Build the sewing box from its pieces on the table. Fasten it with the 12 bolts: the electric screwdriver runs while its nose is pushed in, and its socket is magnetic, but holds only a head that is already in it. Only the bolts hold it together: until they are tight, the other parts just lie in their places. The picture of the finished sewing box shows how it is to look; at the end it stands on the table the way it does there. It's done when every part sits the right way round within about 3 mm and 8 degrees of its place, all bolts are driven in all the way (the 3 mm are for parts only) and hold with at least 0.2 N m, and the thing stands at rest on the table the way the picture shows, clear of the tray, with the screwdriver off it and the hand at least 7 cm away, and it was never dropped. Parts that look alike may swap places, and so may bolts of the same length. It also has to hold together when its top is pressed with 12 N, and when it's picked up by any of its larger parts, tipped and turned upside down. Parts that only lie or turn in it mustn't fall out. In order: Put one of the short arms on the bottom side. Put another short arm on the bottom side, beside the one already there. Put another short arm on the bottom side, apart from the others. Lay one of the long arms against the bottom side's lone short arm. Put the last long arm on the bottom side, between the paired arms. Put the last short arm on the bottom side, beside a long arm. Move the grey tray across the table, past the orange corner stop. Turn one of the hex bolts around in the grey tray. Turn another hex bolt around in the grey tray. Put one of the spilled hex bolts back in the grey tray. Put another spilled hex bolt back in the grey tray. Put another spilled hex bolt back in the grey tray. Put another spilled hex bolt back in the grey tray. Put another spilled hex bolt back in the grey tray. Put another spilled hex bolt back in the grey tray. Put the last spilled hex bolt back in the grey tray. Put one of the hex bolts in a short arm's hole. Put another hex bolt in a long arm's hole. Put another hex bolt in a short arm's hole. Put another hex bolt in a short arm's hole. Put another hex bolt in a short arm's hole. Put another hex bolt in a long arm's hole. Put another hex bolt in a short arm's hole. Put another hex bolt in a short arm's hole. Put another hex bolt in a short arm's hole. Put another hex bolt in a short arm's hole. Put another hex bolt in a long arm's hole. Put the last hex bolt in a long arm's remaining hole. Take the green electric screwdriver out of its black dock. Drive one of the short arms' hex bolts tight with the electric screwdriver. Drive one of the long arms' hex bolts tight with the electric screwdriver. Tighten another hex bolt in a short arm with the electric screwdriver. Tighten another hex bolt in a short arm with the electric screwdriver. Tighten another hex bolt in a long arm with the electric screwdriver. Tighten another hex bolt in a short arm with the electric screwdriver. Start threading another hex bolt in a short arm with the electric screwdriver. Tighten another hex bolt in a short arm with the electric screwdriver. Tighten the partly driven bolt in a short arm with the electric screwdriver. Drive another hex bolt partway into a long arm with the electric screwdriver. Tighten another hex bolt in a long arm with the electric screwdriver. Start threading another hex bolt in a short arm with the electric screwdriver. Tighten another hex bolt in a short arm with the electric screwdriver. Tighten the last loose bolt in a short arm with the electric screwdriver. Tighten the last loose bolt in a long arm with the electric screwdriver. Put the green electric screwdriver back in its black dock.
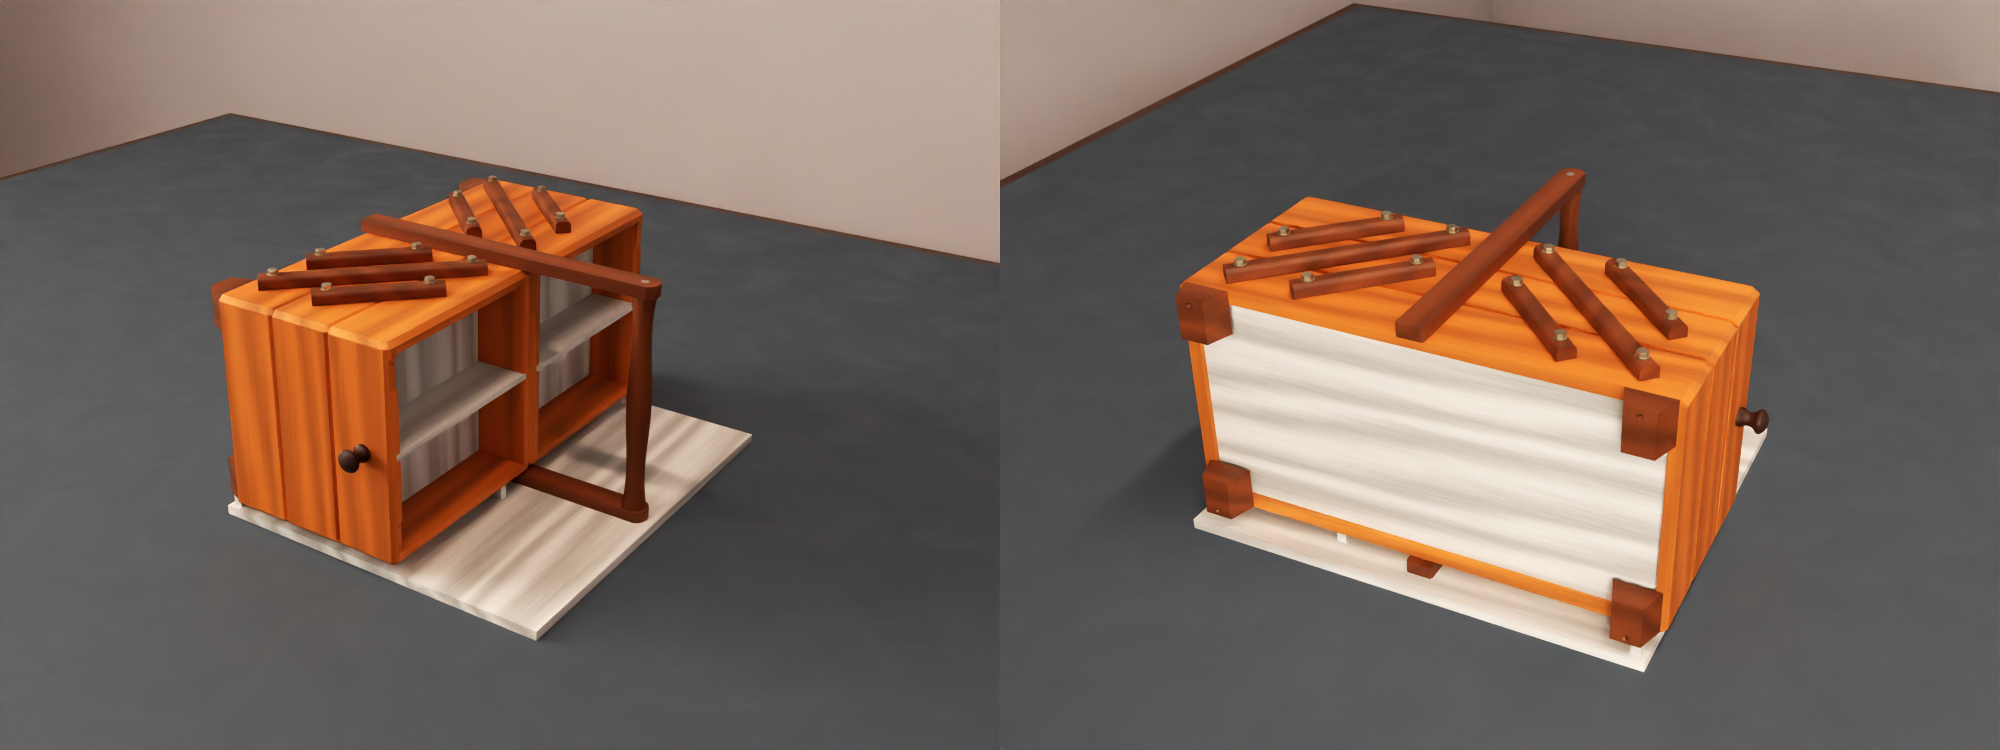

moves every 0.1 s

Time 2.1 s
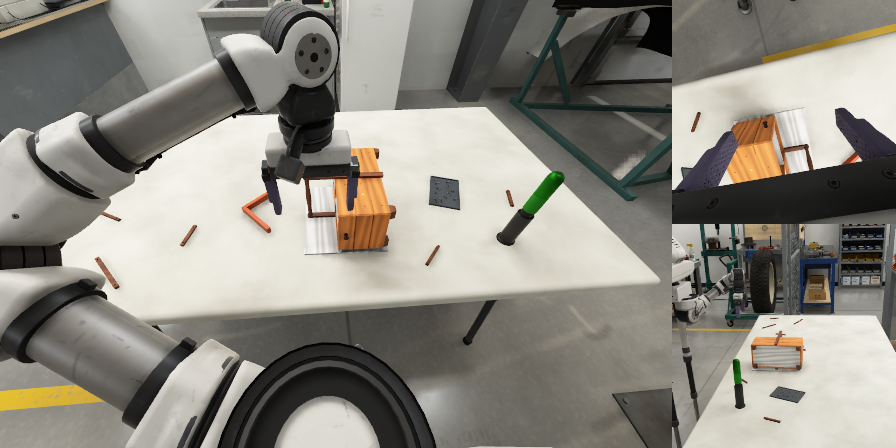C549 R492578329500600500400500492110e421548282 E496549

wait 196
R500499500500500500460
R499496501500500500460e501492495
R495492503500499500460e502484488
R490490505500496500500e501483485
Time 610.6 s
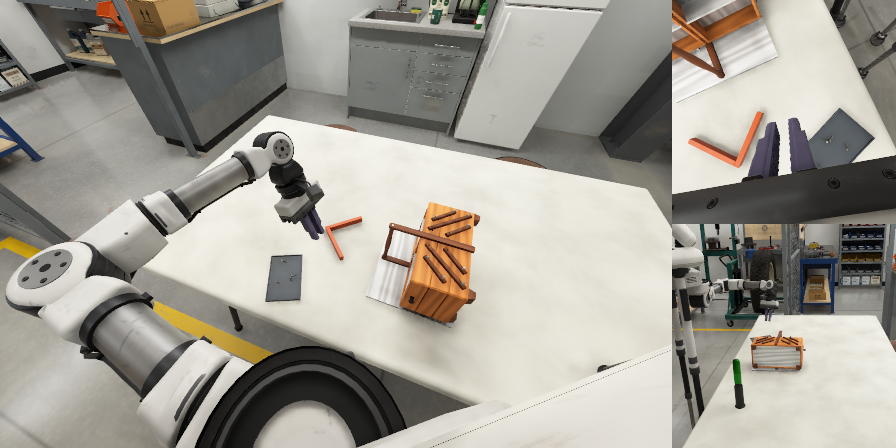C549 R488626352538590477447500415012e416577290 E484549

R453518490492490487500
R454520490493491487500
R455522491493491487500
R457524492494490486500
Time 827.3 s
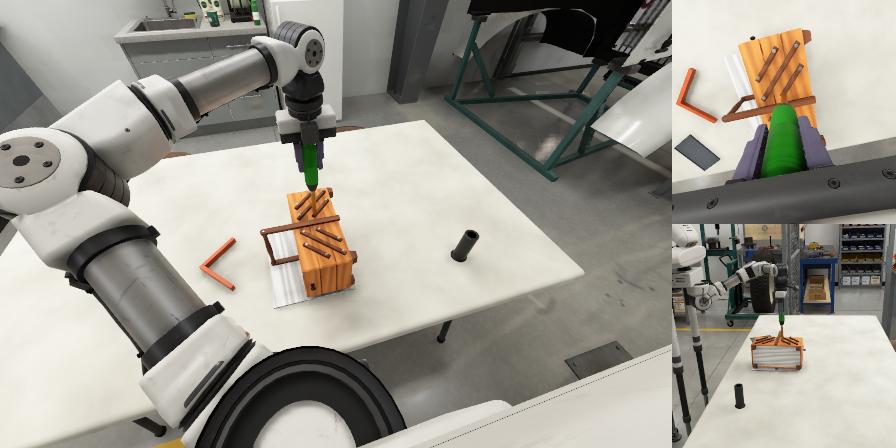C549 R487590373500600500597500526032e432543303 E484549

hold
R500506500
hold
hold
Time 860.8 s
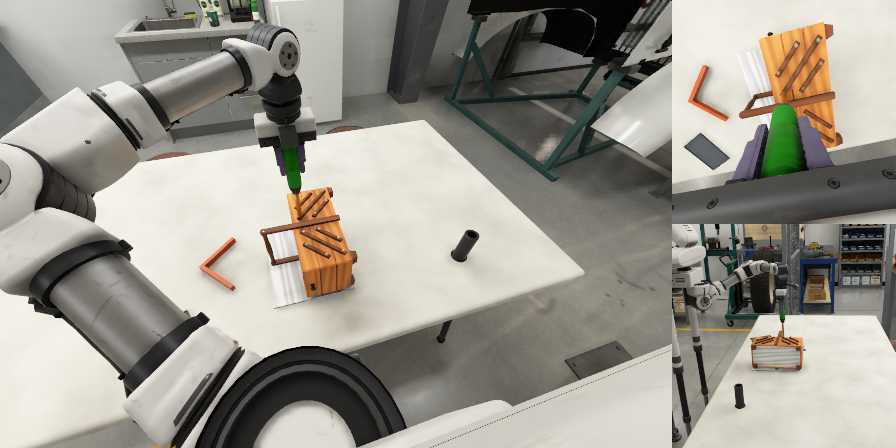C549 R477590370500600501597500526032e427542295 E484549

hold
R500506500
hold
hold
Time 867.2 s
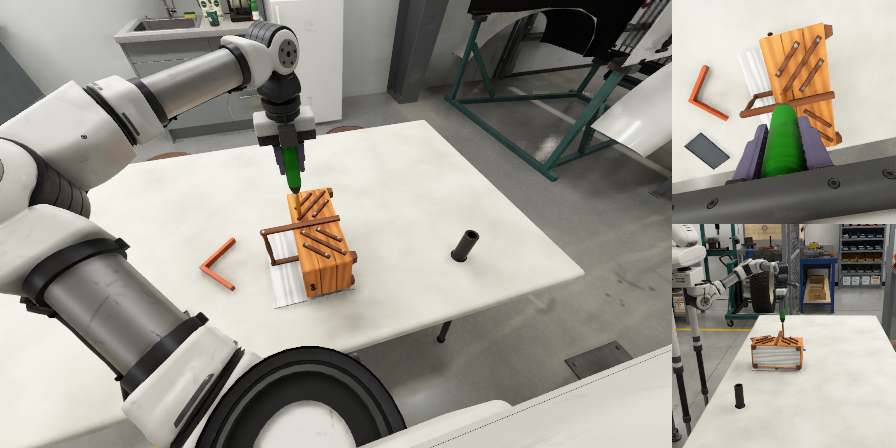C549 R477589370500600501597499526032e427540294 E484549

R500485499
R502488503
R503493509
R505496517
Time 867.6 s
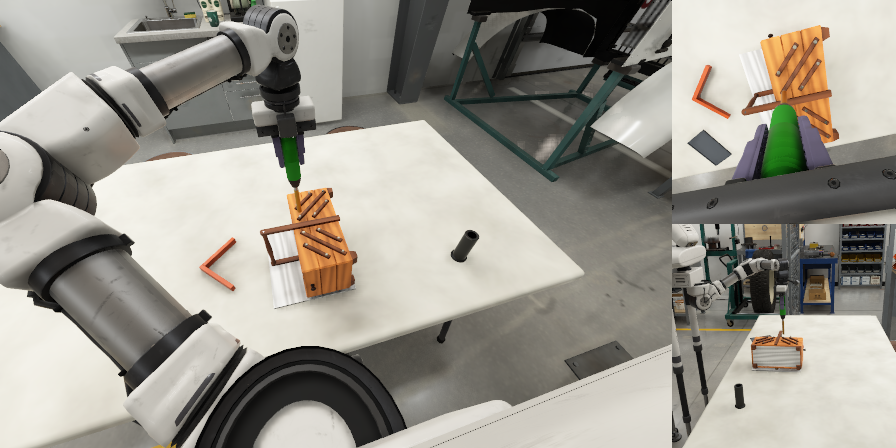C549 R477585371500600500597500526032e429539296 E484549

R507497524
R508498528
R507499529
R506500526
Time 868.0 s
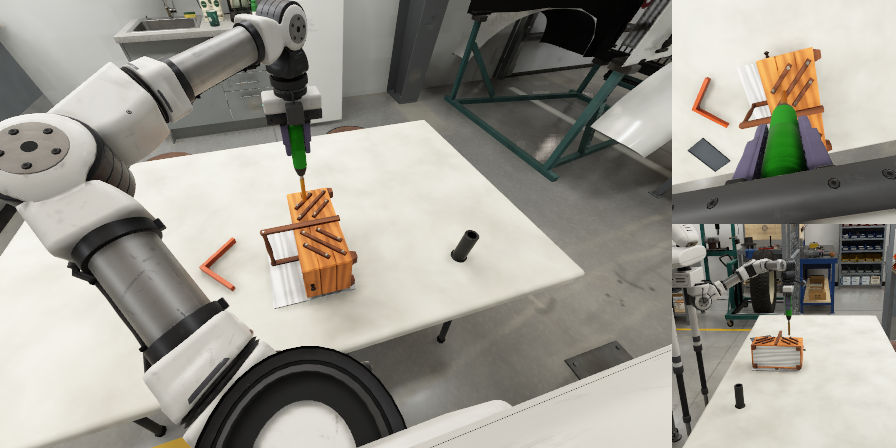C549 R480584382500600500597500526032e435540305 E484549

R505500521
R504501516
R503501510
R502501506
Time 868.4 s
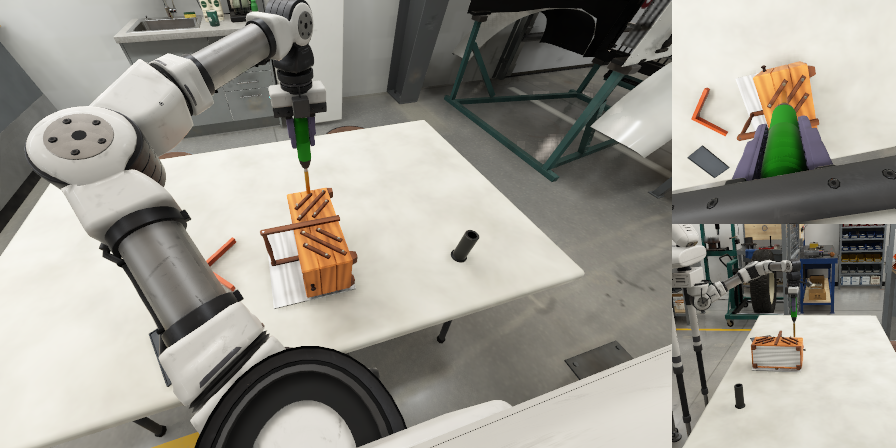C549 R482585389500600500597500526032e440541310 E484549

hold
hold
hold
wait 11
R500499501
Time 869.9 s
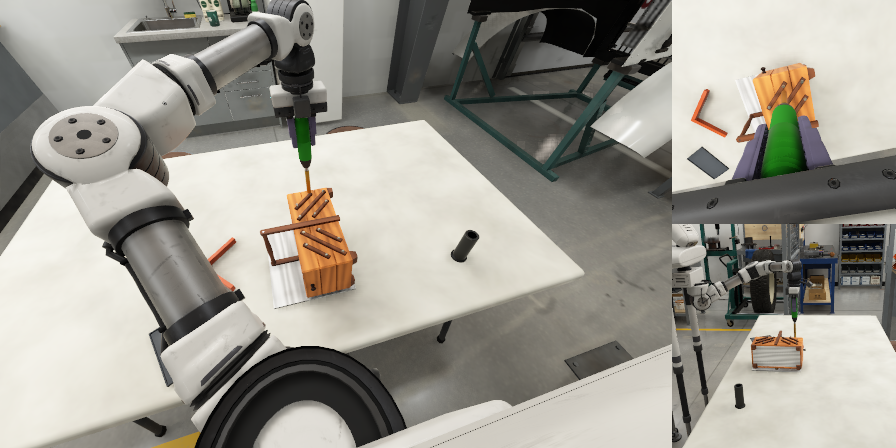C549 R482585390500600500597500526032e440541311 E484549

R499500504
R498501506
R498502507
R498502506
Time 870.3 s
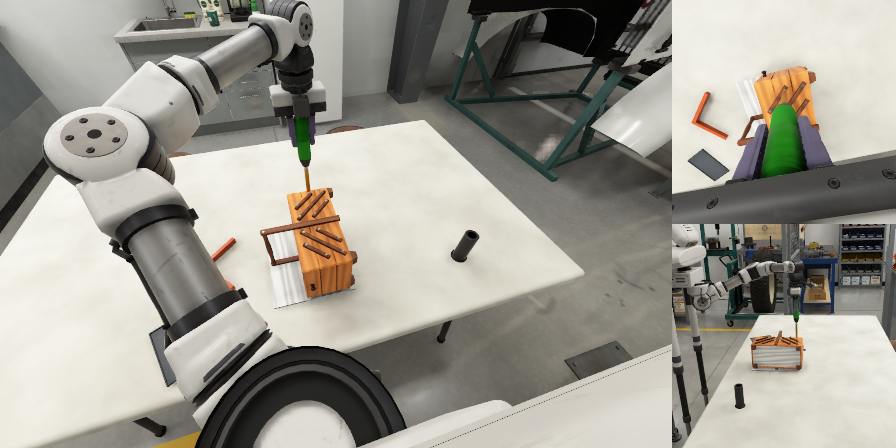C549 R481586392500600500597500526032e441542312 E484549

R499503503
hold
R500501499
hold
hold
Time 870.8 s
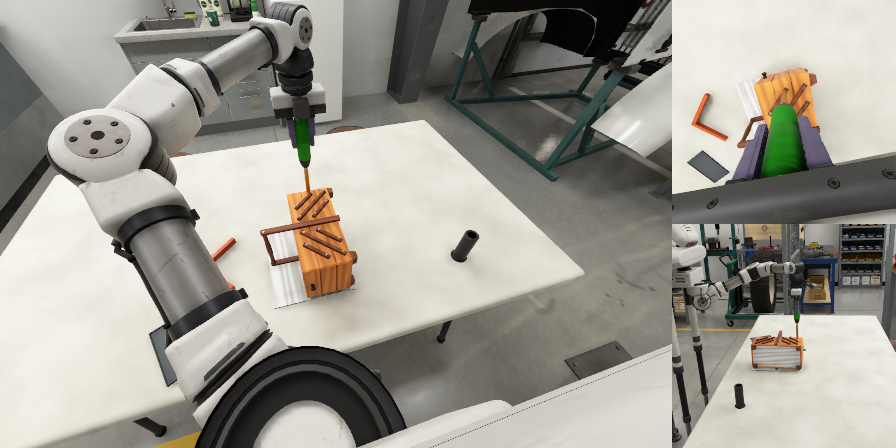C549 R481587393500600500597500526032e441543313 E484549

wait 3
R500500500
R500501500
R501501499
hold
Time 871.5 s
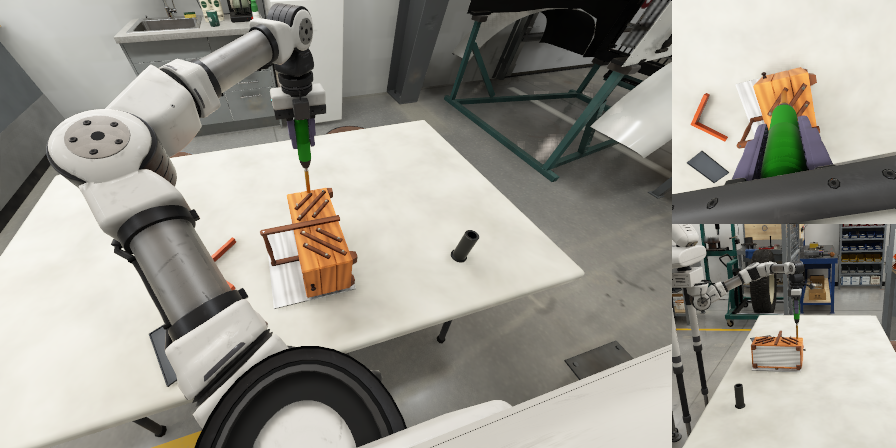C549 R482587393500600500597499526032e441543313 E484549

R501502499
R500503500
R500504500
hold
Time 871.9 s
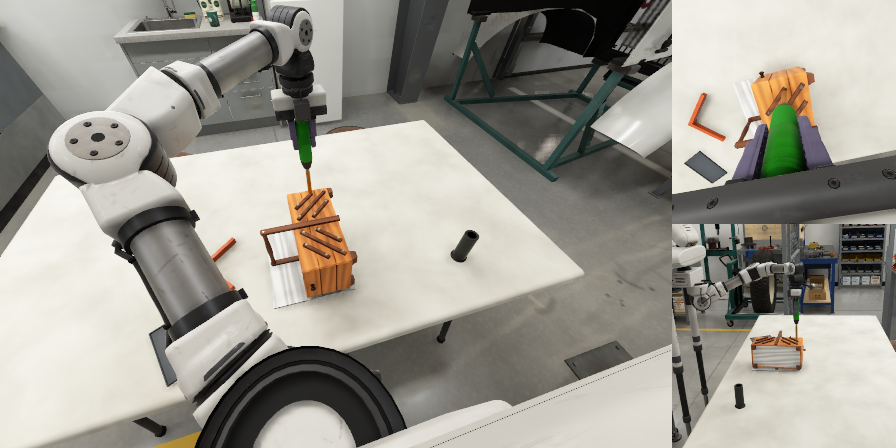C549 R482588392502600500597498526032e441543313 E484549

hold
hold
hold
hold
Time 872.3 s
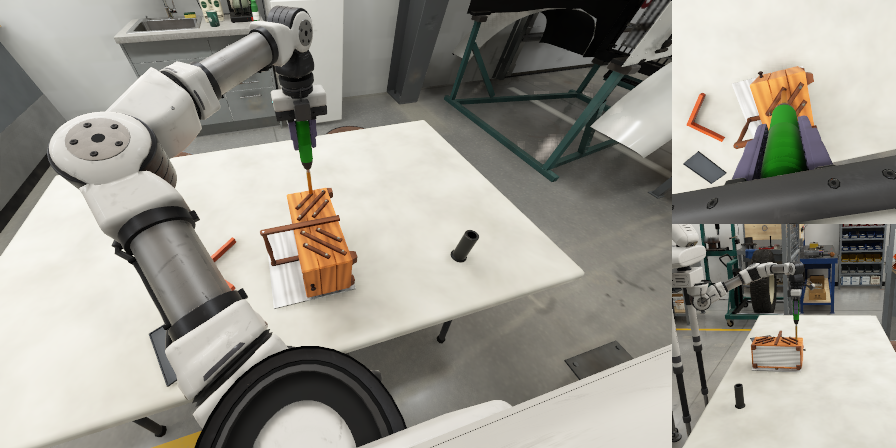C549 R482588392502600500597498526032e441544313 E484549

hold
hold
hold
hold
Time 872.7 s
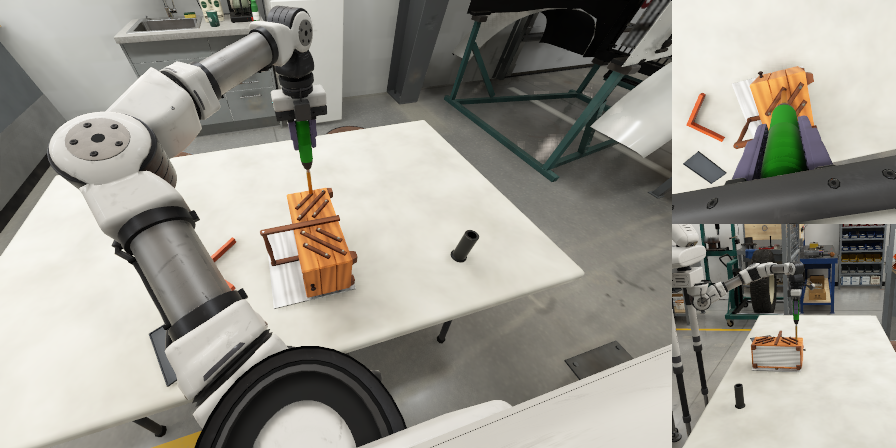C549 R482588392502600500597498526032e441544313 E484549

hold
R497500501
R497498501
R498495500
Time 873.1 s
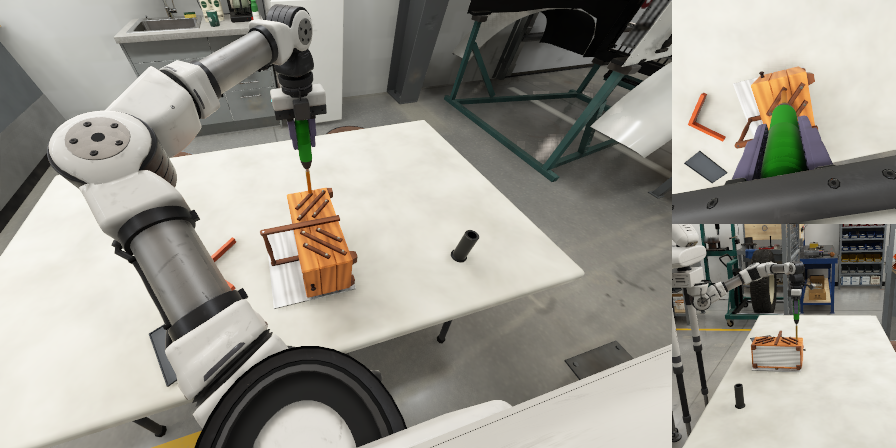C549 R482587392501600500597499526032e441543313 E484549

R499492500
R500491500
R501493500
R501497500
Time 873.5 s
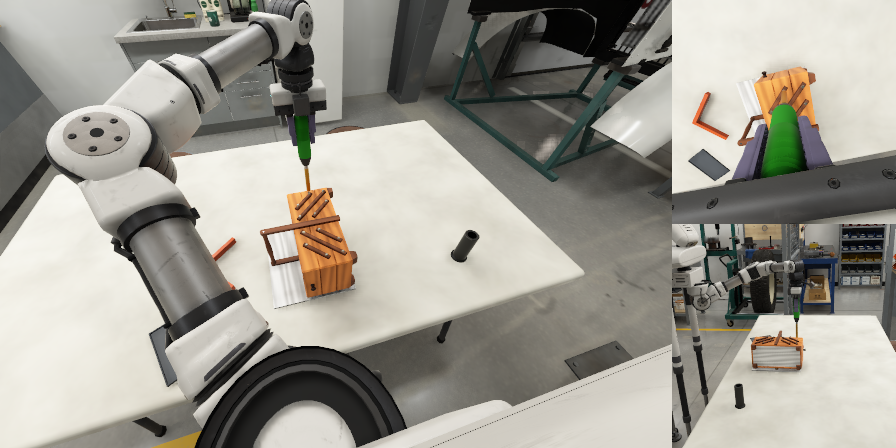C549 R482585392500600500597500526032e442542313 E484549

hold
hold
hold
R500498499
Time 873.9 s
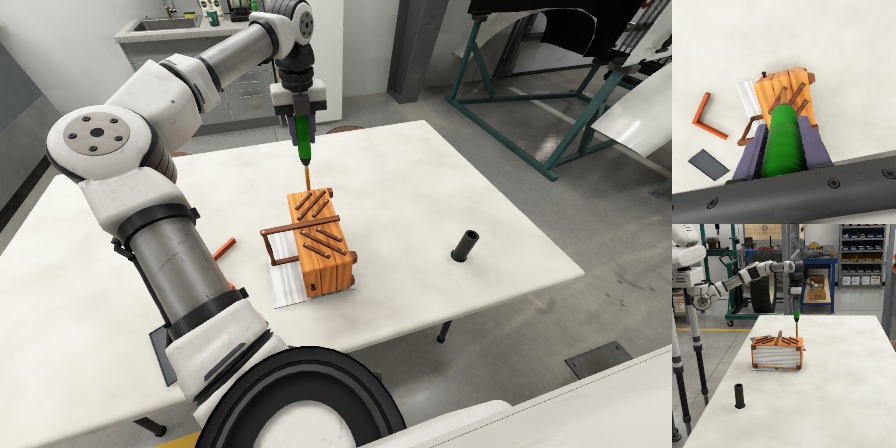C549 R482585392500600500597500526032e442542313 E484549

R500497499
R501496497
R502497494
R502499494
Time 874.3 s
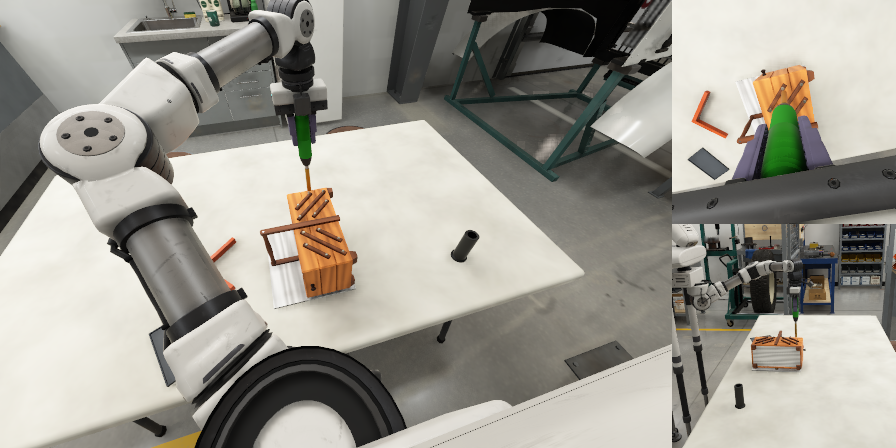C549 R482584391500600500597500526032e441541312 E484549

R501500496
R501501498
hold
R500499500
hold
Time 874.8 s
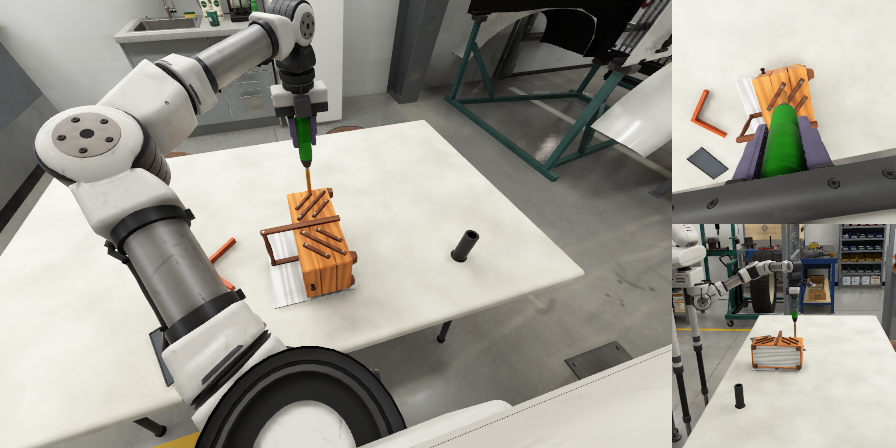C549 R482585390500600500597500526032e441541311 E484549

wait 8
R500499500
R499500502
R498502505
R497502506
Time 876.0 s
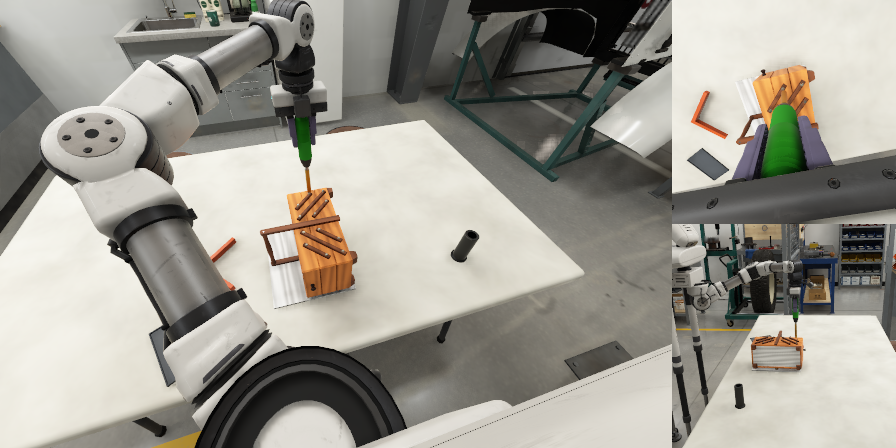C549 R482586392500600500597500526032e441542312 E484549

R497502506
R497502503
R499502501
hold
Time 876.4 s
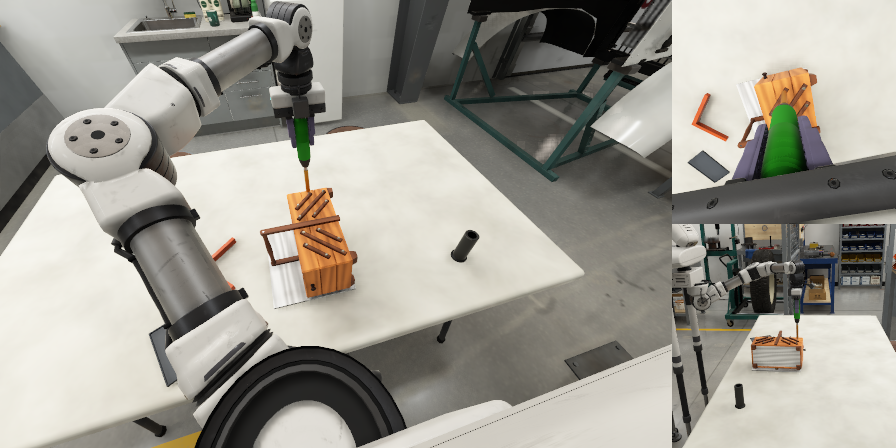C549 R481587393500600500597500526032e441543313 E484549

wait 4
R500499500
R500500500
R500501500
R501501499
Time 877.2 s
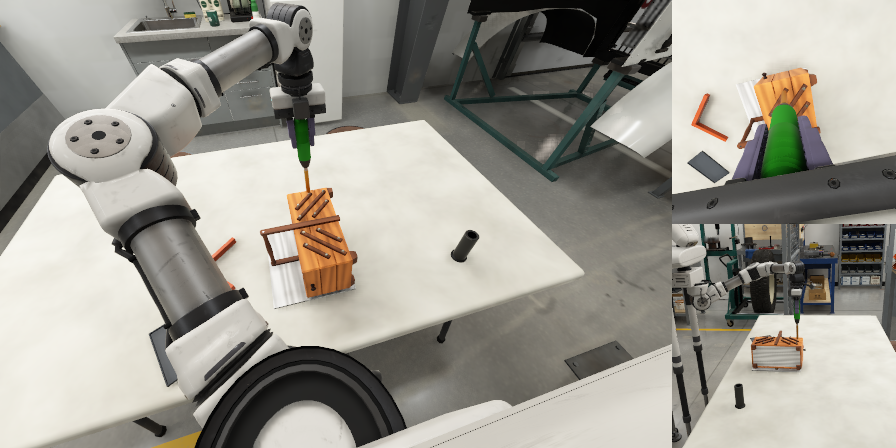C549 R481587393500600500597500526032e441543313 E484549

R502500498
R501501498
hold
R500500500
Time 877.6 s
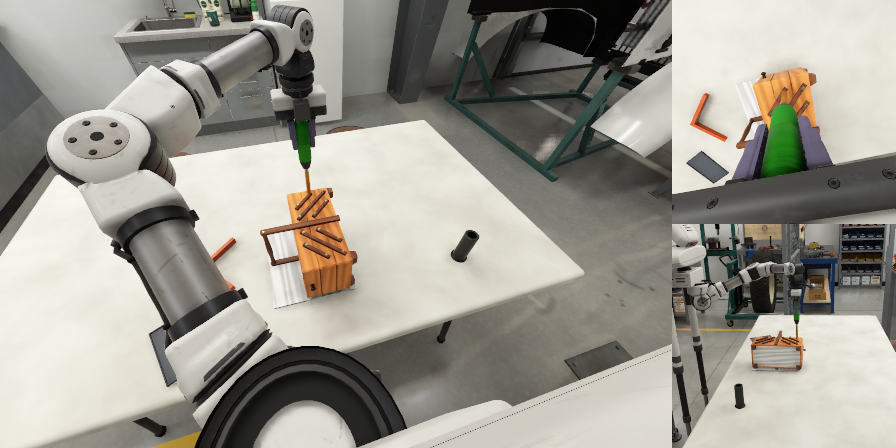C549 R482588392500600500597500526032e441543313 E484549

hold
hold
hold
hold
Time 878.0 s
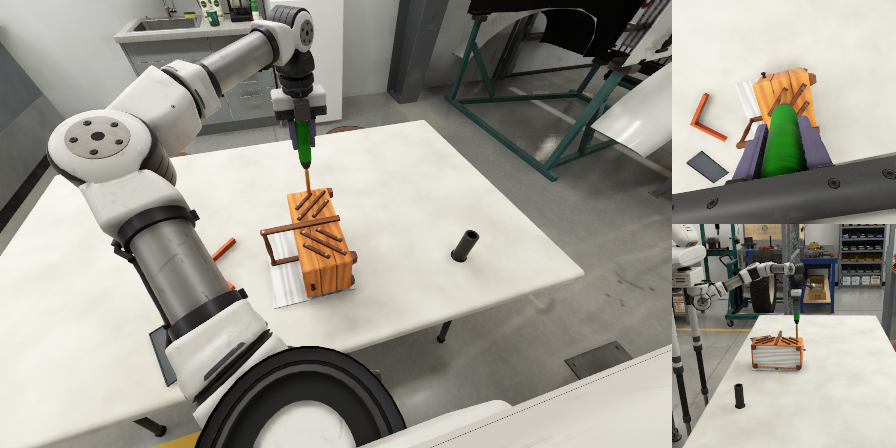C549 R482588392500600500597500526032e441543313 E484549

hold
hold
R500500500
R499501500
R499502499
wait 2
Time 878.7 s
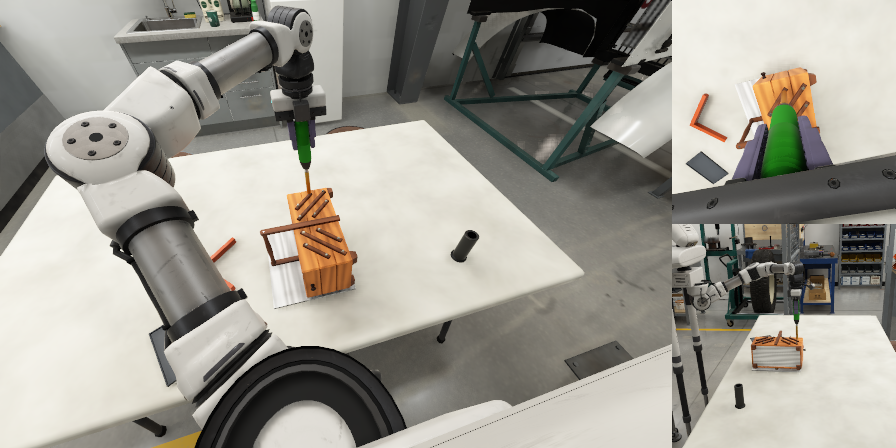C549 R482588392501600501597499526032e441543313 E484549

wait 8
R500502500
R500503500
R500504500
R499504500
R499504500
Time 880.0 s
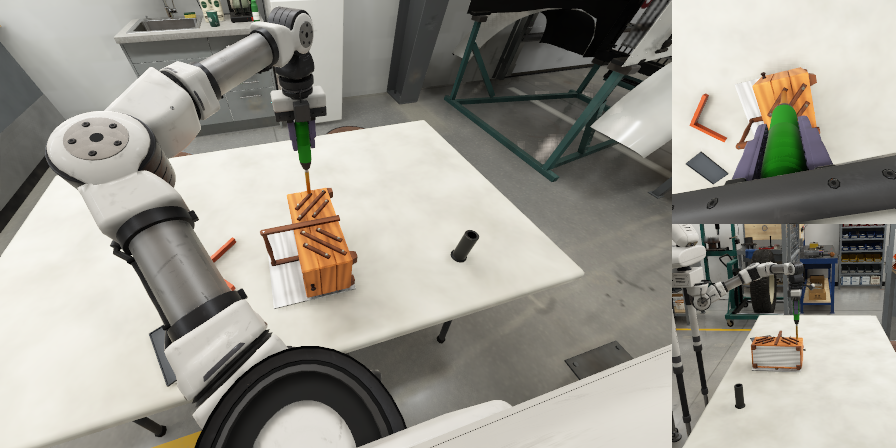C549 R482588392500600501597499526032e441543313 E484549

hold
hold
hold
hold
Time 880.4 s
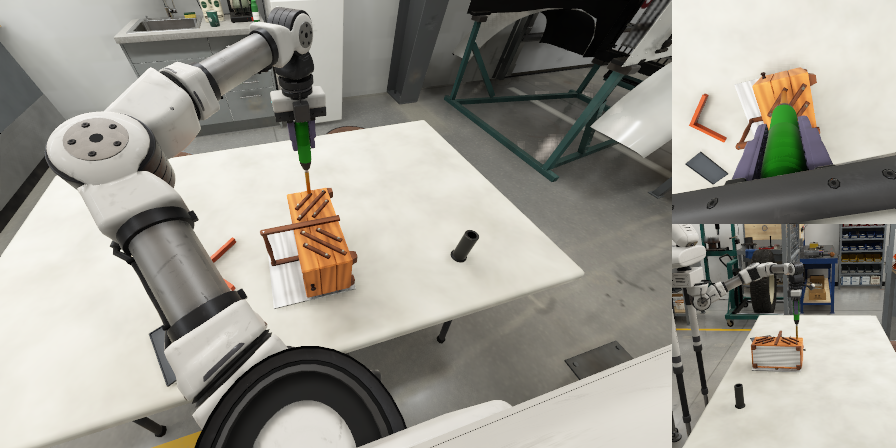C549 R482588392501600501597499526032e441543313 E484549

hold
hold
hold
hold
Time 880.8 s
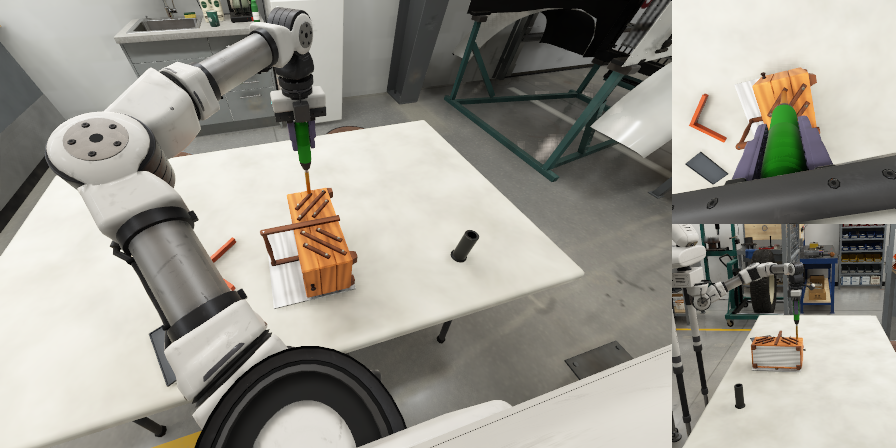C549 R482589392501600501597499526032e441543313 E484549

hold
hold
hold
hold
hold
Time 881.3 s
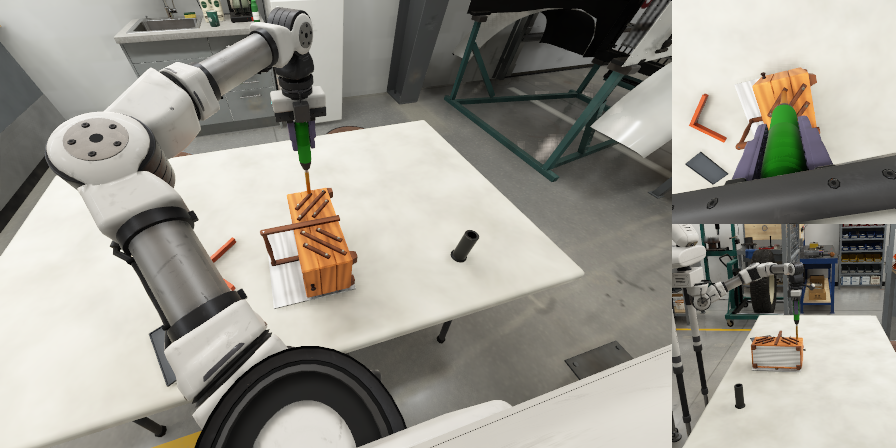C549 R482589392501600501597499526032e441544313 E484549

R499502500
R499500500
R499499500
R499499500
hold
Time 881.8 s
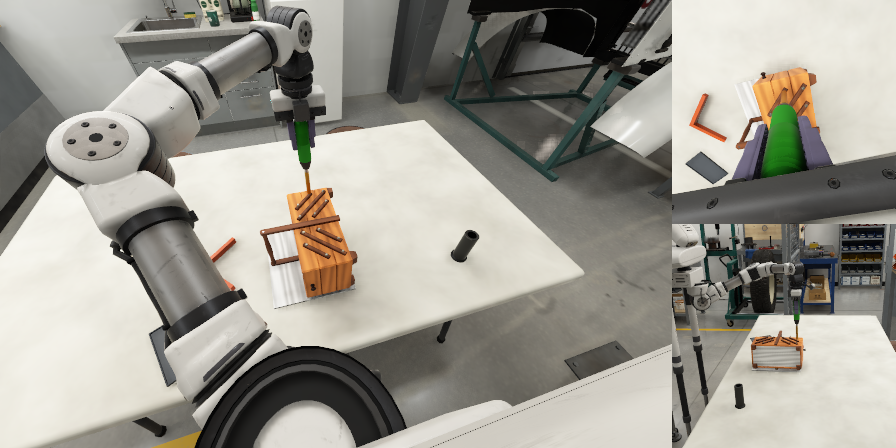C549 R481588392501600501597499526032e441543312 E484549

R500500499
R500502499
R500503499
R500504500
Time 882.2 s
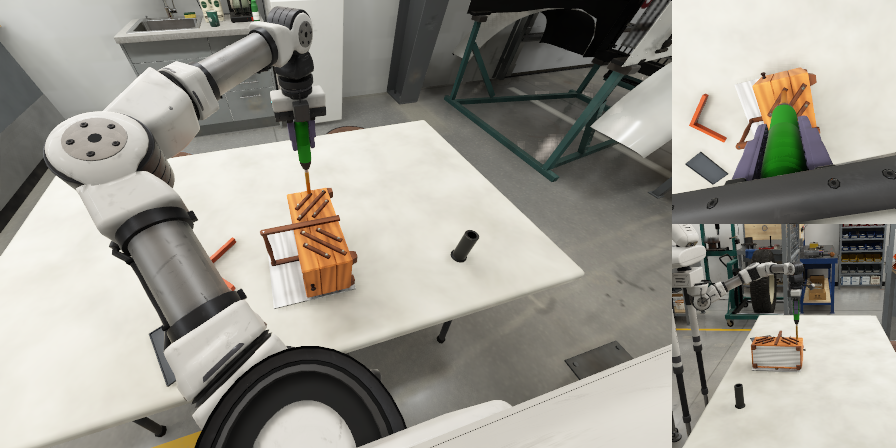C549 R481588392501600501597499526032e440543312 E484549

R500504500
hold
R499503500
hold
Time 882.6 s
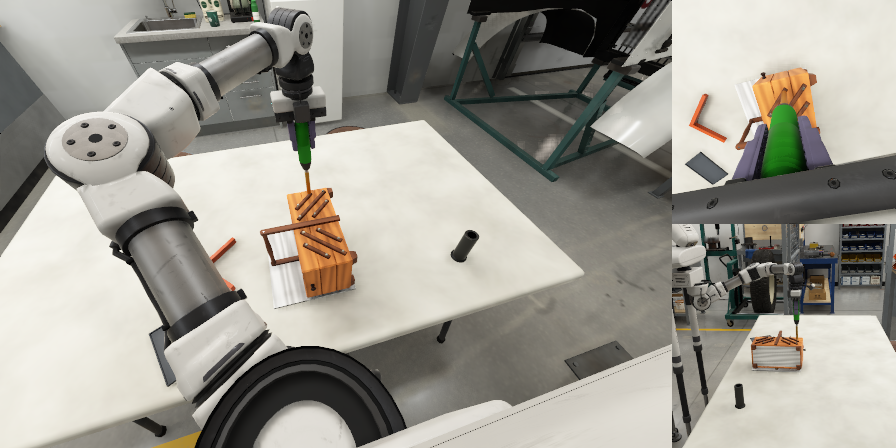C549 R482589392501600501597499526032e440543313 E484549

hold
hold
R500503500
hold
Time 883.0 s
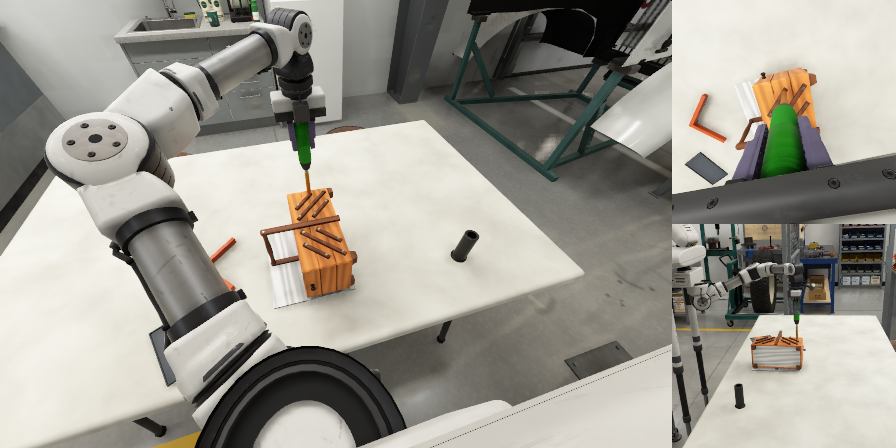C549 R481589392501600501597499526032e440544312 E484549

hold
hold
hold
hold
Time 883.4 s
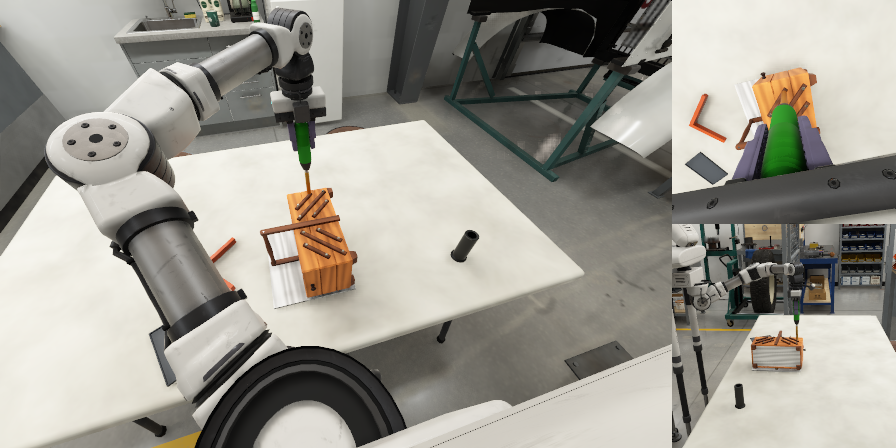C549 R482589392501600501597499526032e440544313 E484549

hold
hold
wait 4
R500502500
R500500500
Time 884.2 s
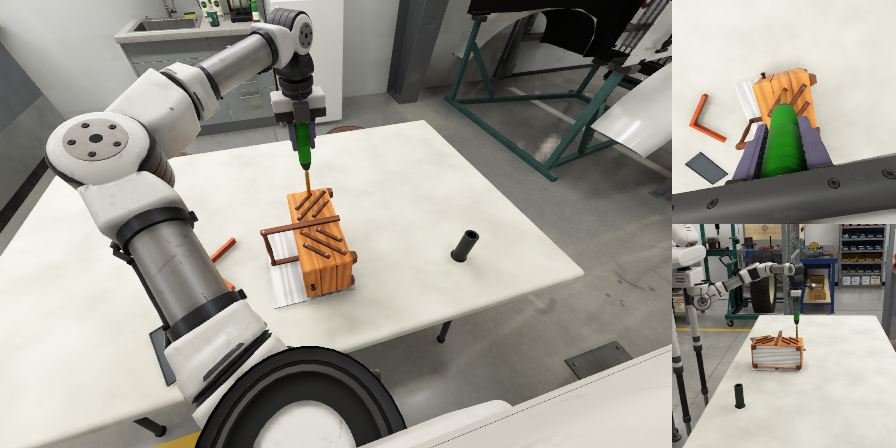C549 R482589392501600501597499526032e440544313 E484549

R500499500
R500498500
hold
hold
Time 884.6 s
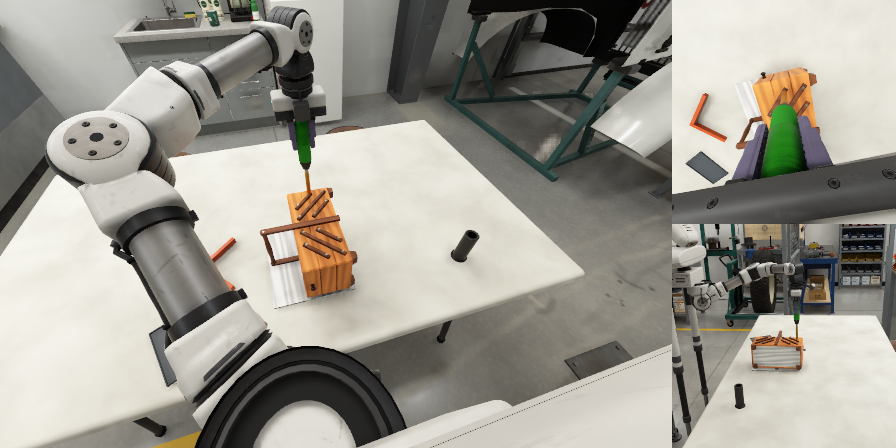C549 R482588392501600500597499526032e441543312 E484549

hold
hold
hold
hold
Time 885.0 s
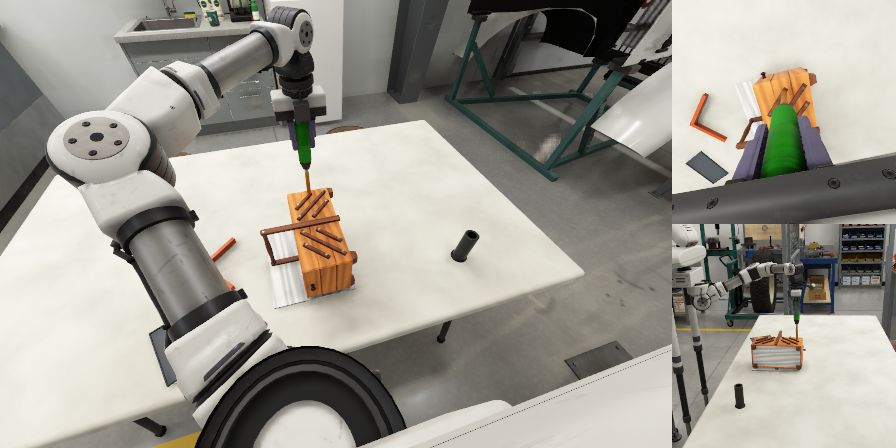C549 R482588392501600500597499526032e441543313 E484549

R499497500
R499494500
R500491499
R500490499
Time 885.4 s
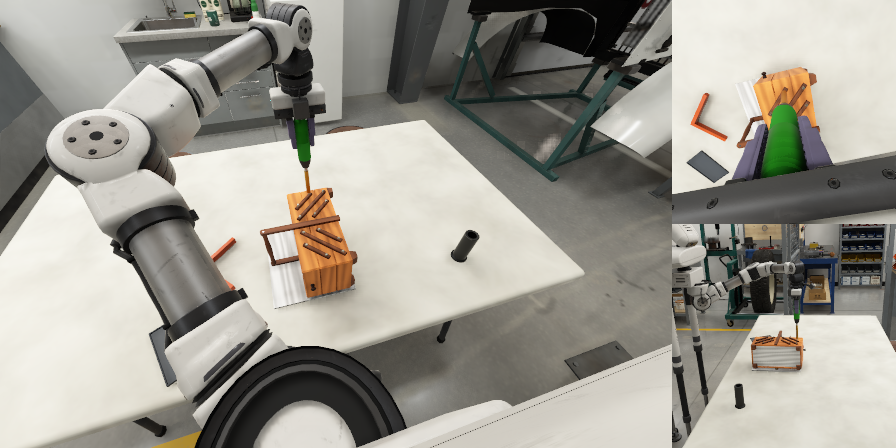C549 R481587392501600500597499526032e441543312 E484549

R499492496
R497493492
R495495486
R493496481
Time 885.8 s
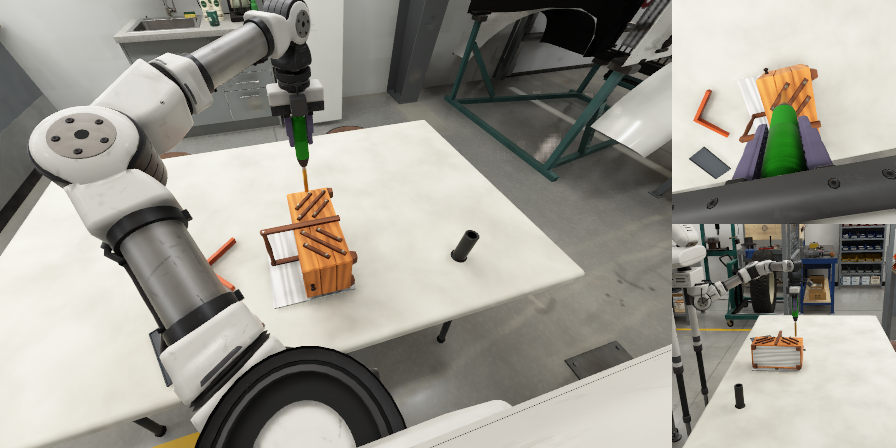C549 R481584390500600500597500526032e439541310 E484549

R492498479
R491499479
R492500481
R493501484
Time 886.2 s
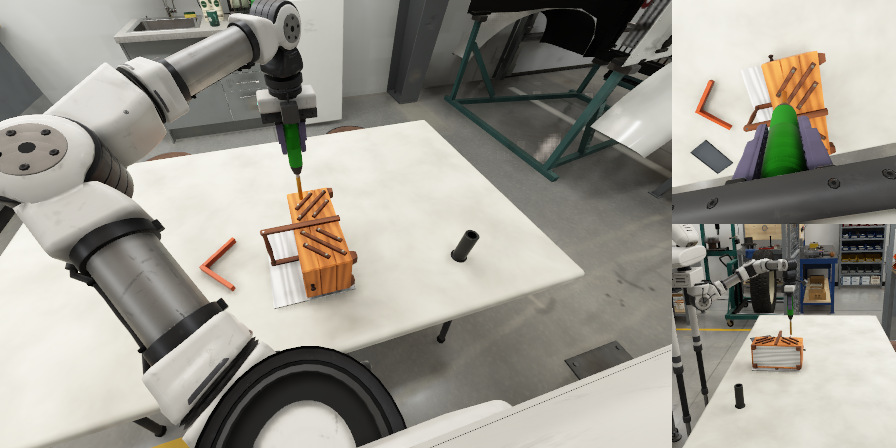C549 R477584382500600501597500526032e433540303 E484549

R495501489
R497501493
hold
hold
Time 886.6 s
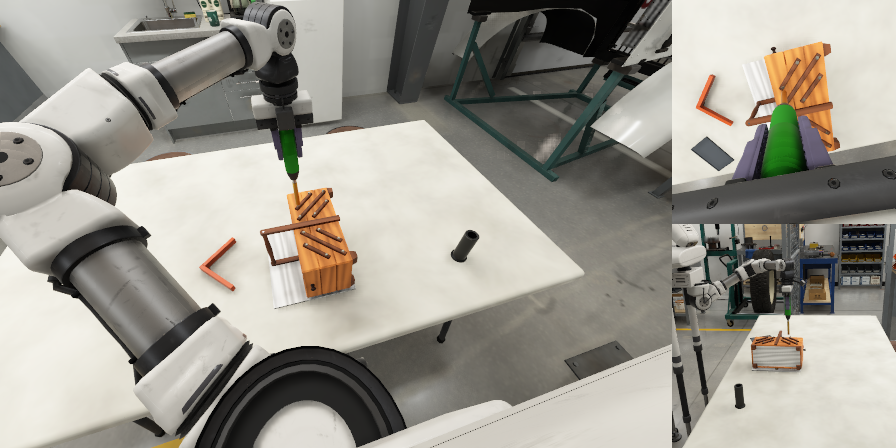C549 R475585377500600500597500526032e431540300 E484549

R499499500
hold
hold
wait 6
R500499501
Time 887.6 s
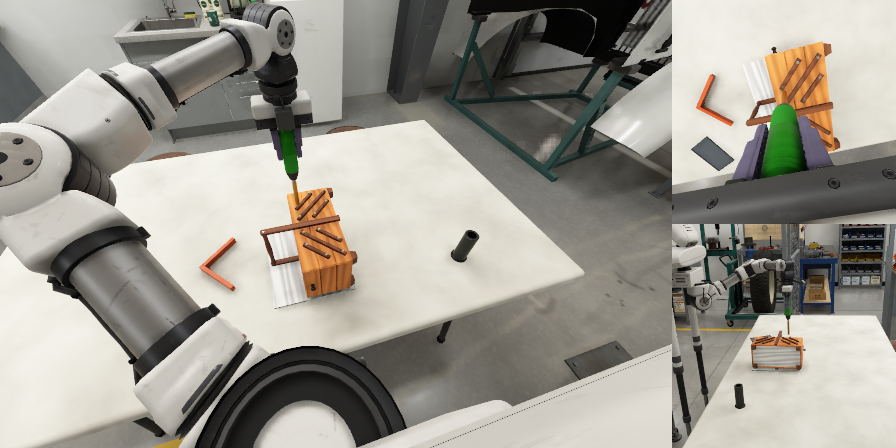C549 R475585378500600500597500526032e431540300 E484549

R500500503
R499501504
R499501505
R499502504
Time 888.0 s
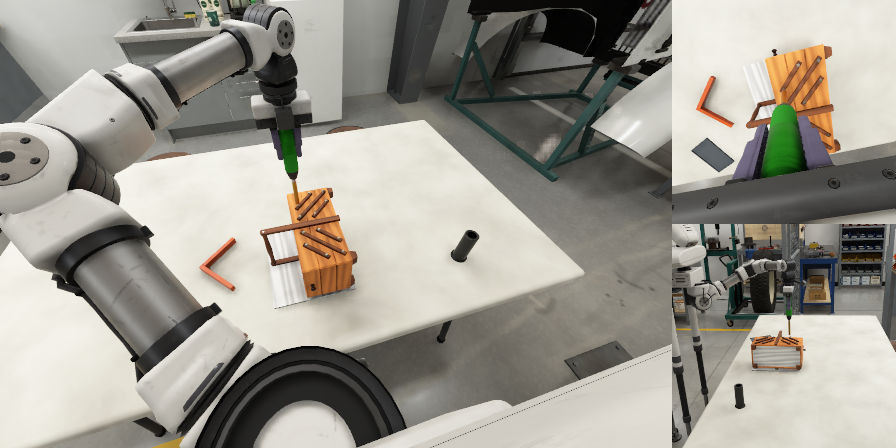C549 R475586379500600500597500526032e432540301 E484549

R499502502
R499503500
R500502500
R500502500
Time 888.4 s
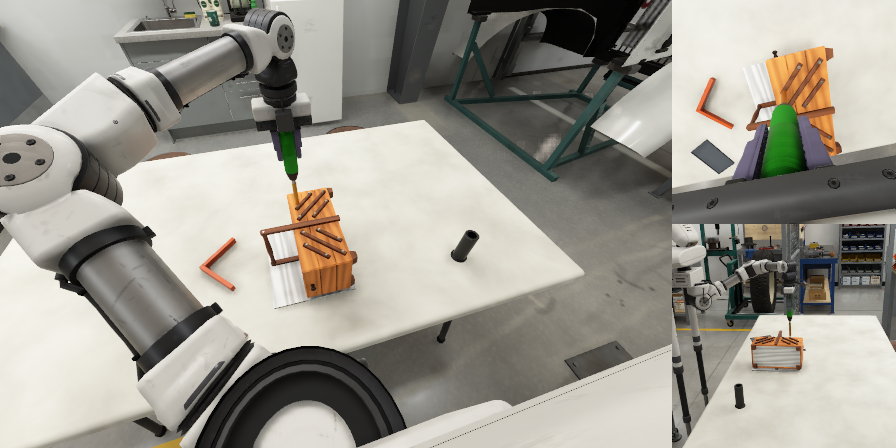C549 R475587380500600500597500526032e431541301 E484549

R499501501
hold
R499501500
R500502500
